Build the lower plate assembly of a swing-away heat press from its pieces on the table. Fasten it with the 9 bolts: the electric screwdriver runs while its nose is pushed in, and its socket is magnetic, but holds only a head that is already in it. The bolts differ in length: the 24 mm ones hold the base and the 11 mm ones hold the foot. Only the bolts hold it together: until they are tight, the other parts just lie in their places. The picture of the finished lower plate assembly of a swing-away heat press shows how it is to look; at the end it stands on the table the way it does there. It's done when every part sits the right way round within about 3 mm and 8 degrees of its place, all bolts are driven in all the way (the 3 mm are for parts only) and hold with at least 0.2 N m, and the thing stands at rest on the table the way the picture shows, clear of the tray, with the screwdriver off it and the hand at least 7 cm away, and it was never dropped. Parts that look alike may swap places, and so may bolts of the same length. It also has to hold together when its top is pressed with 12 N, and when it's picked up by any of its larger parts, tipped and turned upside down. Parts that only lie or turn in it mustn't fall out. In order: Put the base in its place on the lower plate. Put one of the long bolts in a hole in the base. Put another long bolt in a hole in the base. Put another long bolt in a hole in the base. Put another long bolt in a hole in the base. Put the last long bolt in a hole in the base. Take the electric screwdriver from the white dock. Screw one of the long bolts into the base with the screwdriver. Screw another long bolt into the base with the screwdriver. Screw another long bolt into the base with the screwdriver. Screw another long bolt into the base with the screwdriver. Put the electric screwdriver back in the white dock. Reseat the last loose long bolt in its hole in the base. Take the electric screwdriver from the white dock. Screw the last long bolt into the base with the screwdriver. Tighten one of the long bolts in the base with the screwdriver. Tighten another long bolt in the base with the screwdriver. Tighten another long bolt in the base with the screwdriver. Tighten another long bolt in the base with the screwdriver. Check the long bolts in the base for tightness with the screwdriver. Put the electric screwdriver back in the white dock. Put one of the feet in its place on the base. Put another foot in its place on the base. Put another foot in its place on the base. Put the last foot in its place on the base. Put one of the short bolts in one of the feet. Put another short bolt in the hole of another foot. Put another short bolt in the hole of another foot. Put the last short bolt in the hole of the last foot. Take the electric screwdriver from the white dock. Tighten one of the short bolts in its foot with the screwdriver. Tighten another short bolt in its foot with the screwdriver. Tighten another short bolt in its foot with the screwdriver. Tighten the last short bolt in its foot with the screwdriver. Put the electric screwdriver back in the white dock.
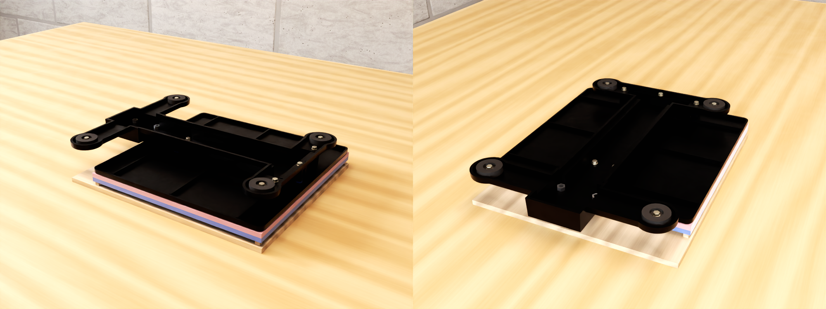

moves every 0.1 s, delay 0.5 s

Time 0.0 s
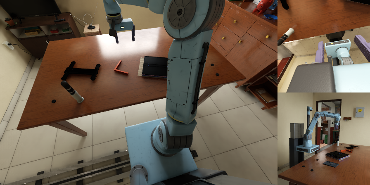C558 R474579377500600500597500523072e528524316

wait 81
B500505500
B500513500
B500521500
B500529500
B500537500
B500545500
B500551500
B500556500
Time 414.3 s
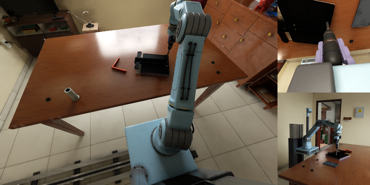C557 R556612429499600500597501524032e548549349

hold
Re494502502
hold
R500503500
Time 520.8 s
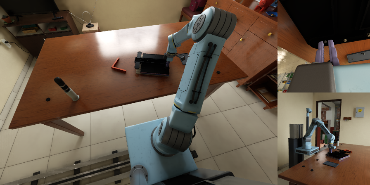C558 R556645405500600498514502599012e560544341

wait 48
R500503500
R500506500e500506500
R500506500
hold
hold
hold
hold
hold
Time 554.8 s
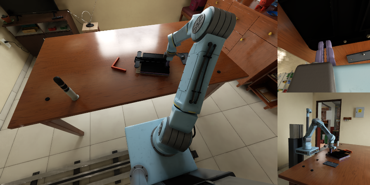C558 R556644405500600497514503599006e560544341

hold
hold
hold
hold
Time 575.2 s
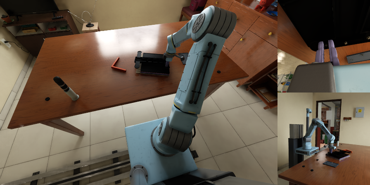C558 R555645405500600500513500599012e560543340

hold
hold
hold
hold
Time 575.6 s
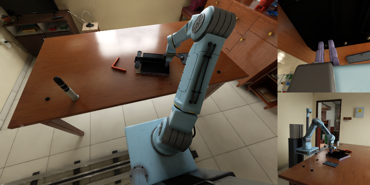C557 R555645405500600500513500599012e559543341

hold
hold
hold
hold
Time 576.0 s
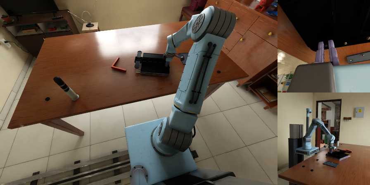C558 R555645405500600500513500599012e559543341

hold
hold
hold
hold
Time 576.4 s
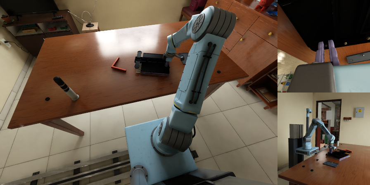C558 R555645405500600500513500599012e559543341

hold
hold
hold
hold
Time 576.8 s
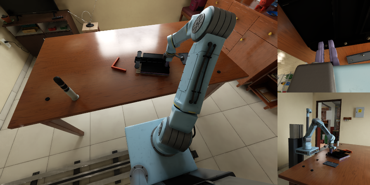C558 R555645405500600500513500599012e559543341

hold
hold
hold
hold
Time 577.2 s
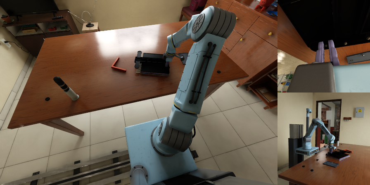C558 R555645405500600500513500599012e560543341

hold
hold
hold
hold
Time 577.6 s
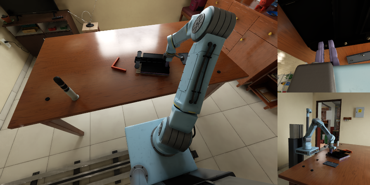C558 R555645405500600500513500599012e560543341

hold
hold
hold
hold
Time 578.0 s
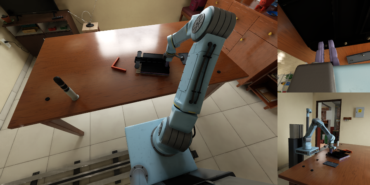C558 R555645405500600500513500599012e560543341

hold
hold
hold
hold
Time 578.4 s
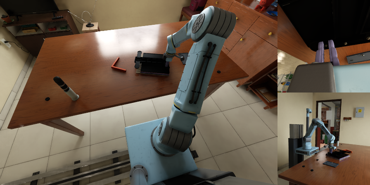C558 R555645405500600500513500599012e560543341

hold
hold
hold
hold
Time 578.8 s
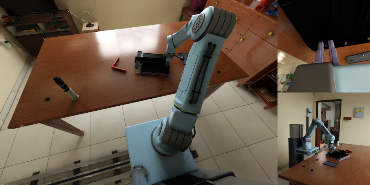C558 R555645405500600500513500599012e560543341

hold
hold
hold
hold
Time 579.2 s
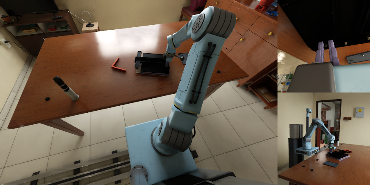C558 R555645405500600500513500599012e560543341

hold
hold
hold
hold
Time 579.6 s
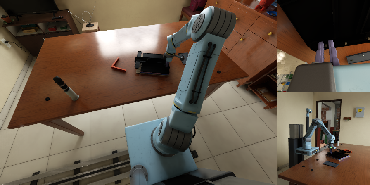C558 R555645405500600500513500599012e560543341

hold
hold
hold
hold
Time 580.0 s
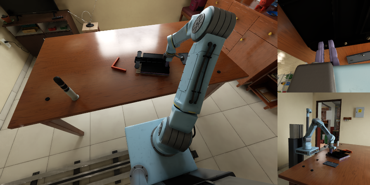C558 R555645405500600500513500599012e560543341

hold
hold
hold
hold
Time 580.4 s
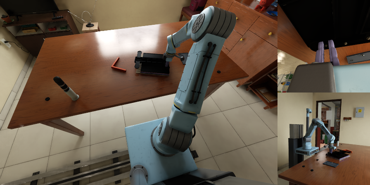C558 R555645405500600500513500599012e560543341

hold
hold
R500500500
R501499500
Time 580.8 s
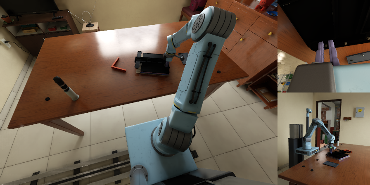C558 R555645405500600500513500599012e560543341

R501499501
R502499502
R501501502
hold
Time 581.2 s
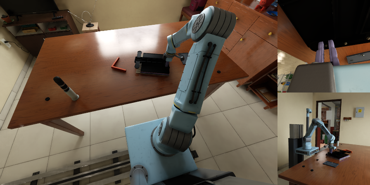C558 R555645405500600500513500599012e559543341

R500502501
hold
hold
hold
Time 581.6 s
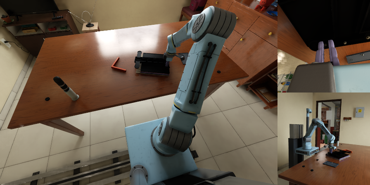C557 R555645405500600500513500599012e560544341

hold
hold
hold
hold
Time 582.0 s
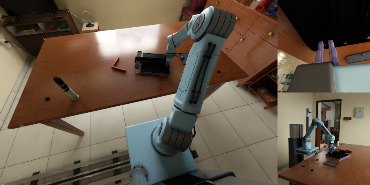C557 R555645405500600499513501599012e560544341

hold
hold
hold
hold
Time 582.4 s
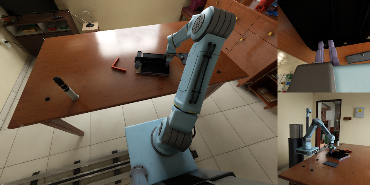C557 R555645405500600500513500599012e560544341

R500501500500500500488
hold
hold
hold
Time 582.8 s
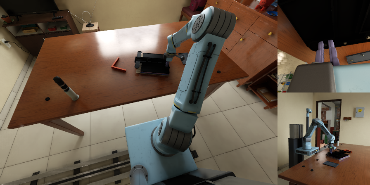C557 R555645405500600500513500599012e560544341

hold
hold
hold
hold
